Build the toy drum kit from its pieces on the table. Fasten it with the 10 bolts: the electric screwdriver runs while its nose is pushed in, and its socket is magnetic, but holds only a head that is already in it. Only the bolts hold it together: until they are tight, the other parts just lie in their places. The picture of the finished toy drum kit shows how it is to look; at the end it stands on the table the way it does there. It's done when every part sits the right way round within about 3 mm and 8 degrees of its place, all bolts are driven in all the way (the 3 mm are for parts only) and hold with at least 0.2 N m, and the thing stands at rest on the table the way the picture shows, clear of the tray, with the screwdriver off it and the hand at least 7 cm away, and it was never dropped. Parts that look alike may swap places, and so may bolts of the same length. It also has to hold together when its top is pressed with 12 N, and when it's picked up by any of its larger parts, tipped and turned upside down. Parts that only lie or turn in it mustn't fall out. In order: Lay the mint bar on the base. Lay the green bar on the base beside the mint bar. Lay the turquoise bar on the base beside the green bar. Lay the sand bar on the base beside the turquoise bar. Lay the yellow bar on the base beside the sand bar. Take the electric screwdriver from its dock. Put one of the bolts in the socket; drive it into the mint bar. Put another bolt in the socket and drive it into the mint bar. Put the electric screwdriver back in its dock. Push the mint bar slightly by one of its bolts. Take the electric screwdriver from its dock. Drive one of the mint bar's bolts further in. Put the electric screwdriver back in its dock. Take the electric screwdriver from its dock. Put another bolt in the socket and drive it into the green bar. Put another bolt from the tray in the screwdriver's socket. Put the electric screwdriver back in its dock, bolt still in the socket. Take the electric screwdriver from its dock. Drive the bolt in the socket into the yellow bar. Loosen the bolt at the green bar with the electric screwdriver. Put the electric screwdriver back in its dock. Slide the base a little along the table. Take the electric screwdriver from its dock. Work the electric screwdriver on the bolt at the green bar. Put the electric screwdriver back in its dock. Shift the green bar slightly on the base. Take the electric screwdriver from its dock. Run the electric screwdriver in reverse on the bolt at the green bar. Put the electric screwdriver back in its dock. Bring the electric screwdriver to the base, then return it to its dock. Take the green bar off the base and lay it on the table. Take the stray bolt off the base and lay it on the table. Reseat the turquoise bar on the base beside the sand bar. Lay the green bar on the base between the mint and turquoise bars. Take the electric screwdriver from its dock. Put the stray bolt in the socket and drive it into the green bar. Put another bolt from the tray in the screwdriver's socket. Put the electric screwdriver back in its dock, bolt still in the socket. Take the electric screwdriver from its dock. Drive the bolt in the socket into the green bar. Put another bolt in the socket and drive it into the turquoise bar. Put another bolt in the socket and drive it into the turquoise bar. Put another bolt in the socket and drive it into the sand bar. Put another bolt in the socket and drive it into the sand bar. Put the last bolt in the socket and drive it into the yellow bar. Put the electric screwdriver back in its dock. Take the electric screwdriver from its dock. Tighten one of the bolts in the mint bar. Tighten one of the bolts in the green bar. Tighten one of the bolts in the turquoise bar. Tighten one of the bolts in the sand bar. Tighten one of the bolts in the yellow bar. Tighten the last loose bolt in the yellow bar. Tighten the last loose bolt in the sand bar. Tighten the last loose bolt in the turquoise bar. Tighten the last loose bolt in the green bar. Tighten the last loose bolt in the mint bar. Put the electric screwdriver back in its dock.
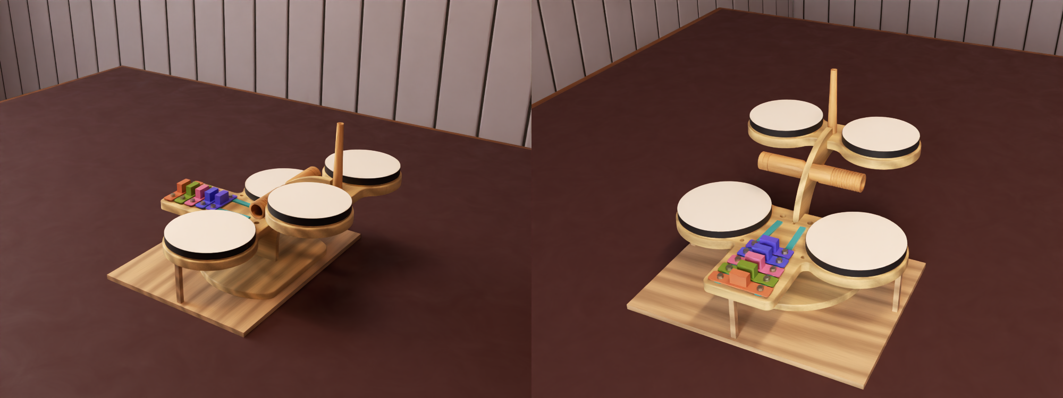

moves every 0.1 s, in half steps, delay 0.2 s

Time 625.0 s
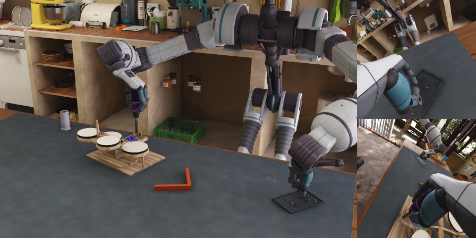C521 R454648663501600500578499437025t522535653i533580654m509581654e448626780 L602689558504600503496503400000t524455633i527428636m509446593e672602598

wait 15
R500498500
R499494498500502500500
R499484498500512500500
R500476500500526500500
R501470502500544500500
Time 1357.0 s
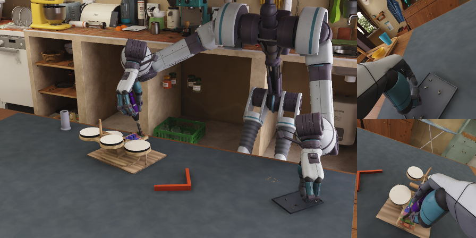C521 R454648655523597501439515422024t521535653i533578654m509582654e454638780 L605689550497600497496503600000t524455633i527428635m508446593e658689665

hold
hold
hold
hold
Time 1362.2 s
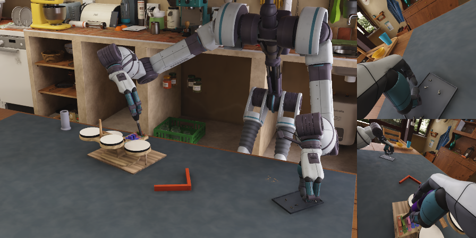C521 R454648655524597501534493406024t522535653i534578654m509582654e455640778 L605689550497600497496503600000t524455633i527428635m508446593e658689665

R498500501496474500500
R499500498496474500500
R499500498496476498500
R500500500496476498500i498493498
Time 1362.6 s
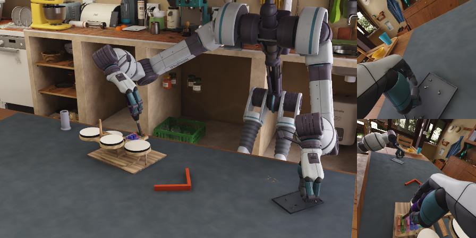C521 R453648656524597502552489416025t521535653i534578654m509582654e455641773 L605689550497600497496503600000t524455633i527428635m508446593e658689665

R500500500496476500500t500521494
R503498501494474501500m500488495
R501498502496478500500
R500500500497488499500
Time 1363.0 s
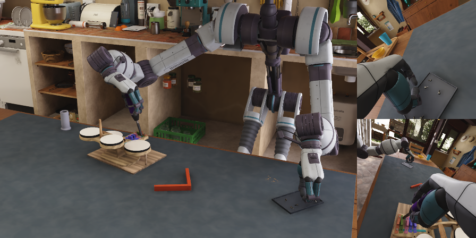C521 R453648656524597502564486425025t521535653i533578654m509582654e455641768 L605689550497600497496503600000t524455633i527428635m508446593e658689665

R500500500500496500500
R500500500
Rt501522493
hold
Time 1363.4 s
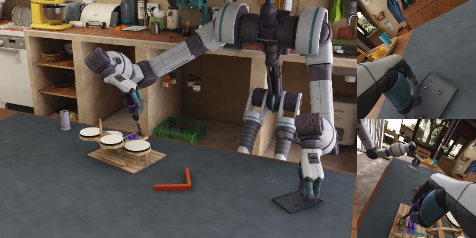C521 R453648656524597503570484431025t521535653i533578654m509582654e454641766 L605689550497600497496503600000t524455633i527428635m508446593e658689665

hold
Ri499492498m500487495
Rt501523493
Re495492508
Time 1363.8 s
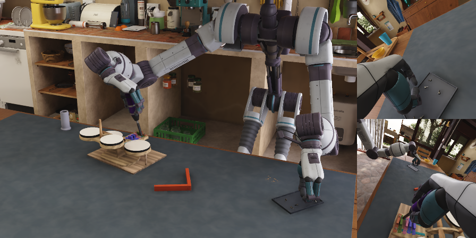C521 R453648656524597503570484431025t521535653i533578654m509582654e454641766 L605689550497600497496503600000t524455633i527428635m508446593e658689665

hold
hold
Rt501522493
hold
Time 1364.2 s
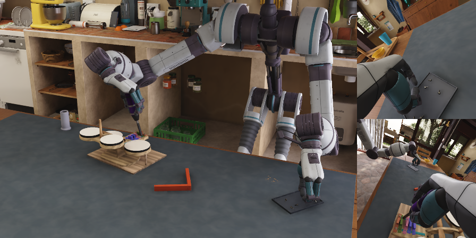C521 R453648656524597503570485431025t521535653i534578654m509582654e454640767 L605689550497600497496503600000t524455633i527428635m508446593e658689665

hold
Rm499488495
hold
hold
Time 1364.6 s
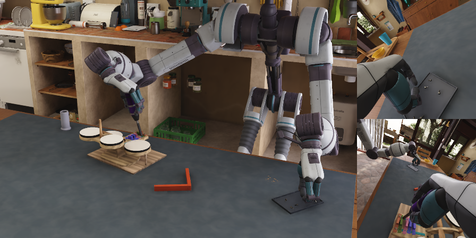C521 R453648656524597503570484431025t521535653i534578654m509582654e454640767 L605689550497600497496503600000t524455633i527428635m508446593e658689665

hold
Rt501523493
Rm500487495
hold
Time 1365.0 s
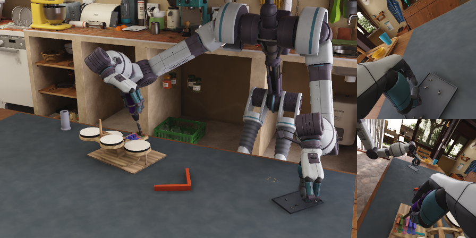C521 R453648656524597503570484431024t521535653i534578654m508582653e454640767 L605689550497600497496503600000t524455633i527428635m508446593e658689665

hold
hold
Rm500488495
hold
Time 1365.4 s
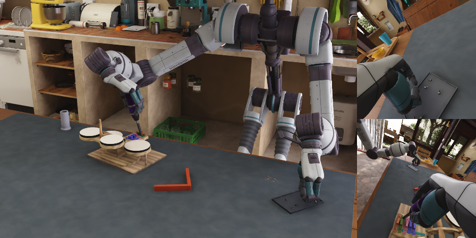C521 R453648656524597503570484431024t521535653i534578654m509582653e454640767 L605689550497600497496503600000t524455633i527428635m508446593e658689665

hold
Rt501522493
hold
hold
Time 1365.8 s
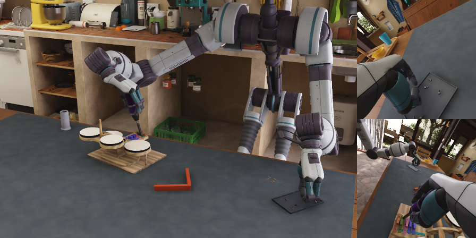C521 R453648656524597503570484431025t521535653i534578654m509582653e454640767 L605689550497600497496503600000t524455633i527428635m508446593e658689665

Rt501523493
hold
hold
hold
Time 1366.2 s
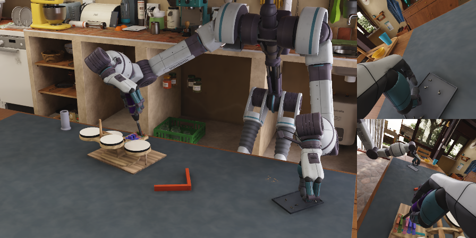C521 R453648656524597503570484431025t521535653i534578654m509582653e454640767 L605689550497600497496503600000t524455633i527428635m508446593e658689665

hold
hold
hold
hold
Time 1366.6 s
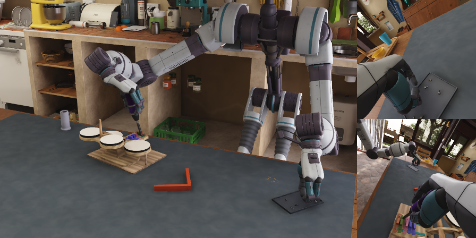C521 R453648656524597503570484431025t521535653i534578654m509582653e454640767 L605689550497600497496503600000t524455633i527428635m508446593e658689665

hold
hold
hold
hold
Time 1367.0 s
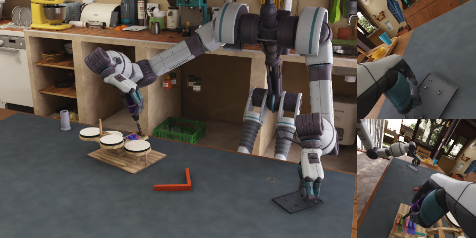C521 R453648656524597503570484431025t521535653i534578654m509582653e454640767 L605689550497600497496503600000t524455633i527428635m508446593e658689665

hold
hold
hold
hold
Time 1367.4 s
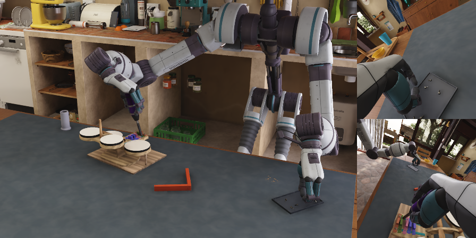C521 R453648656524597503570484431025t521535653i534578654m509582653e454640767 L605689550497600497496503600000t524455633i527428635m508446593e658689665

hold
hold
hold
hold
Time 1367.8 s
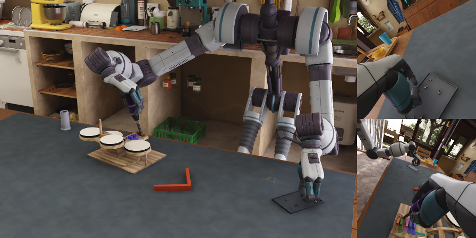C521 R453648656524597503570484431025t521535653i534578654m509582653e454640767 L605689550497600497496503600000t524455633i527428635m508446593e658689665

hold
R500498500
R500496500
hold
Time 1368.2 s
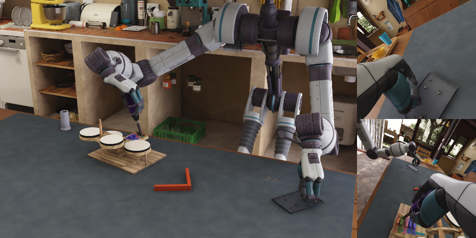C521 R453648656524597503570484431025t521535653i534578654m509582653e454640766 L605689550497600497496503600000t524455633i527428635m508446593e658689665

R500494500
hold
R500492500
hold
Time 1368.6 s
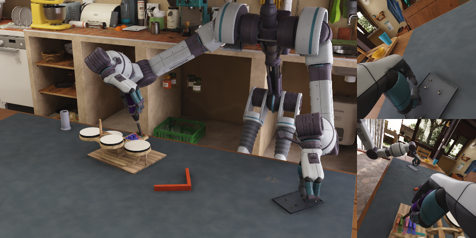C521 R453648656524597503570485431025t521535653i534578654m509582654e454640766 L605689550497600497496503600000t524455633i527428635m508446593e658689665

R498492501
R498492501
hold
hold
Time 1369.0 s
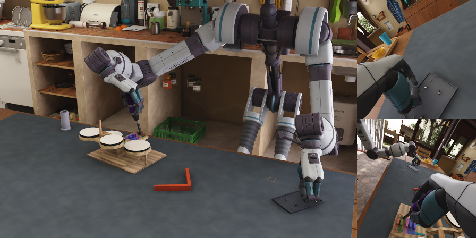C521 R453648656524597503570485431025t521535653i534578654m509582654e454640766 L605689550497600497496503600000t524455633i527428635m508446593e658689665

R498494501
R498492501
hold
hold
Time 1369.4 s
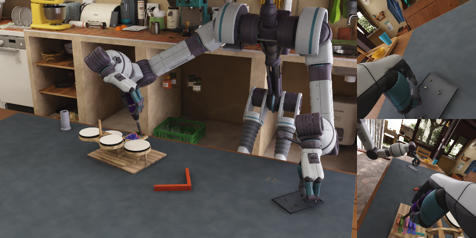C521 R453647656524597503570484431025t521535653i534578654m509582654e454640766 L605689550497600497496503600000t524455633i527428635m508446593e658689665

Rm500488496
hold
hold
Rt501522493
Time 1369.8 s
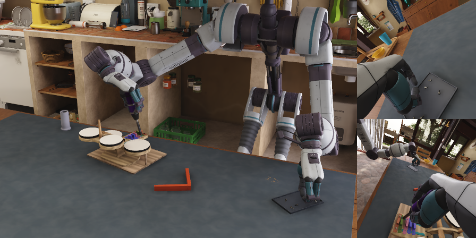C521 R453647656524597503570484431025t521535653i534578654m509582654e454640766 L605689550497600497496503600000t524455633i527428635m508446593e658689665

hold
hold
Rt501521494
hold
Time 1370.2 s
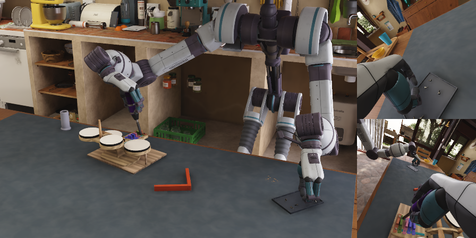C521 R453647656524597503570484431025t521535653i534578654m509582654e454640766 L605689550497600497496503600000t524455633i527428635m508446593e658689665

hold
hold
hold
hold
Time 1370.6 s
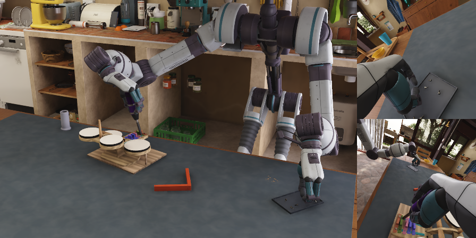C521 R453647656524597503570484431025t521535653i534578654m509582654e454640766 L605689550497600497496503600000t524455633i527428635m508446593e658689665

hold
hold
hold
hold
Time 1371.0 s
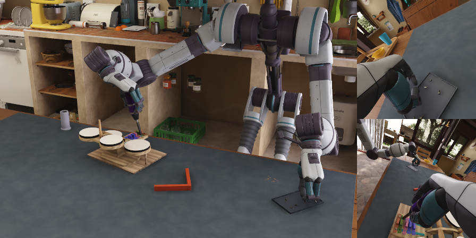C521 R453647656524597503570484431025t521535653i534578654m509582654e454640766 L605689550497600497496503600000t524455633i527428635m508446593e658689665

Ri498493498
hold
hold
Rt502521494
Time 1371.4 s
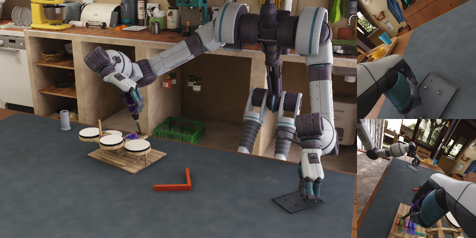C521 R453647656524597503570484431025t521535653i533578654m509582654e454640766 L605689550497600497496503600000t524455633i527428635m508446593e658689665

hold
hold
hold
hold
hold
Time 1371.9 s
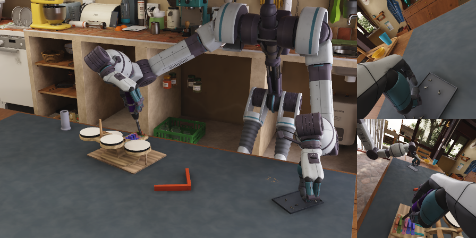C521 R453647656524597503570485431025t521535653i533578654m509582654e453640766 L605689550497600497496503600000t524455633i527428635m508446593e658689665

R500496500
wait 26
Rm499488495
hold
hold
hold
Ri499492497
Rt502522493
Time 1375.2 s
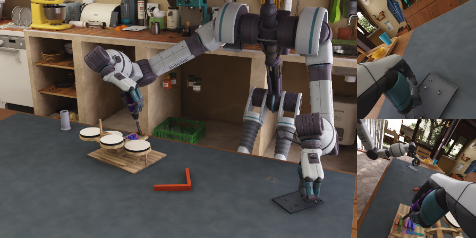C521 R453647656524597503570485431025t521535653i533578654m508582654e453639766 L605689550497600497496503600000t524455633i527428635m508446593e658689665

Rm500488495
Rt502523493m500487495
Rt502524493i498491498m500486495
Rt502525492i498490497
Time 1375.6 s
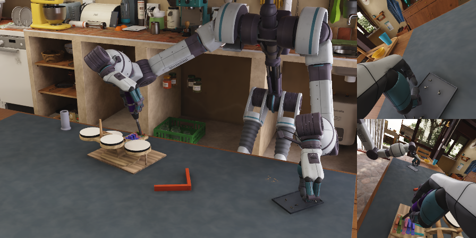C521 R453647656524597503570485431025t522535653i534578654m508582654e453639766 L605689550497600497496503600000t524455633i527428635m508446593e658689665

hold
hold
Rt501524492i499491497
hold
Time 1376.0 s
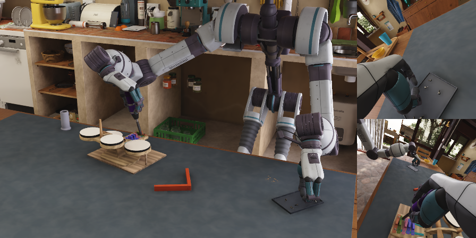C521 R453647656524597503570485431024t522535653i533578654m509582654e453639766 L605689550497600497496503600000t524455633i527428635m508446593e658689665

Rt501523493
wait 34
Rm500486494
hold
hold
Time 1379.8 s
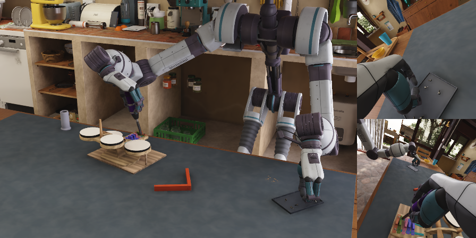C521 R453647656524597503570485431024t522535653i534578654m509582654e453639766 L605689550497600497496503600000t524455633i527428635m508446593e658689665

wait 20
Ri498492498
hold
hold
hold
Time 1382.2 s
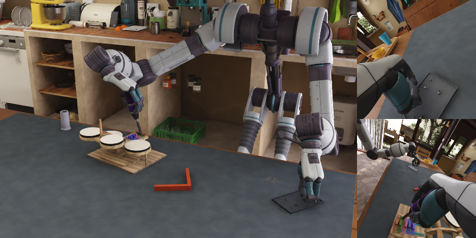C521 R453647656524597503570485431025t522535653i534578654m509582654e453639766 L605689550497600497496503600000t524455633i527428635m508446593e658689665

hold
Rt501522493
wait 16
Rm499486494
hold
hold
Rt501523493
hold
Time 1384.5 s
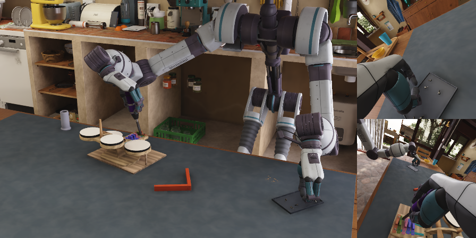C521 R453647656524597503570485431025t522535653i533578654m509582654e453639766 L605689550497600497496503600000t524455633i527428635m508446593e658689665

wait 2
R500496500
R500494500
R498490501
R497488502
R496488500
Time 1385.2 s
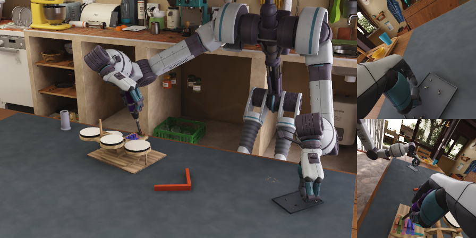C521 R453646656524597503570485431025t522535653i533578654m509582654e453639766 L605689550497600497496503600000t524455633i527428635m508446593e658689665

R498486501500504500500
R501486502501510502500
R502486503500518504500
R503488505500526507500
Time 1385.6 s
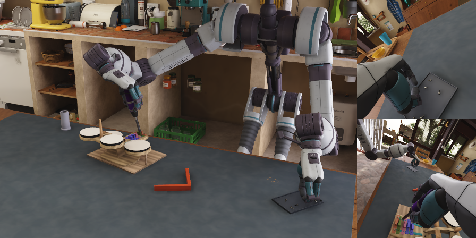C521 R452643656524597502568485428025t522535653i533578654m509582654e453638767 L605689550497600497496503600000t524455633i527428635m508446593e658689665

R504490507501534509500
R507490507500542512500
R509492506500544512500
R510492508500542512500
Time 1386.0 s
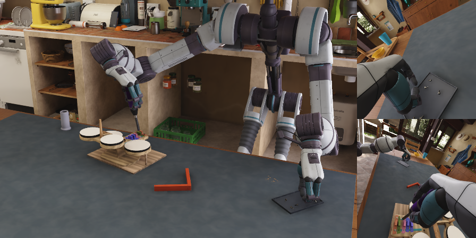C521 R453642657517598499550490414025t522535653i533578654m509582654e453636777 L605689550497600497496503600000t524455633i527428635m508446593e658689665

R507494507502542511500
R505494508502542511500
R505492508499542510500
R507492507499540510500
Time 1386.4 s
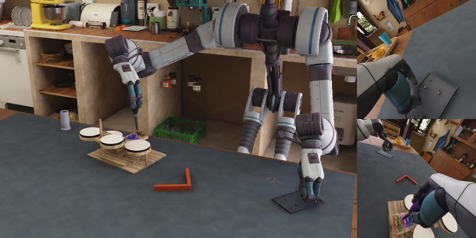C521 R454641658508600496519495402025t522535653i533578654m509582654e453633787 L605689550497600497496503600000t524455633i527428635m508446593e658689665

R506492506502538511500
R507492503501534509500
R506494501500524507500
R504496502500514504500
